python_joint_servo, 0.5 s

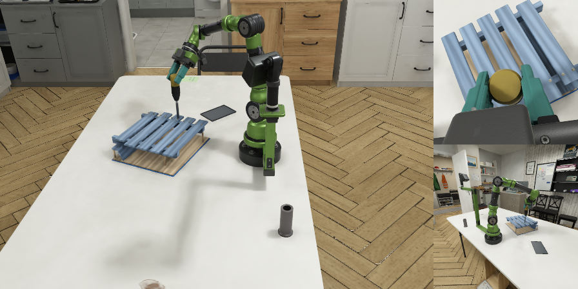R joints 40 5 -5 107 18 94 -137, 350 -127 283, 45 55 -70, 77 -64 0, 36. Camera 27 1501 971, 8 -85 -52, -100 -8 -3
arm.servo_j([0.691, 0.081, -0.088, 1.860, 0.318, 1.643, -2.386])
arm.gripper.move(0.036)

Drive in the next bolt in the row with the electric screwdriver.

arm.servo_j([0.691, 0.098, -0.088, 1.851, 0.327, 1.634, -2.390])
arm.gripper.move(0.000)
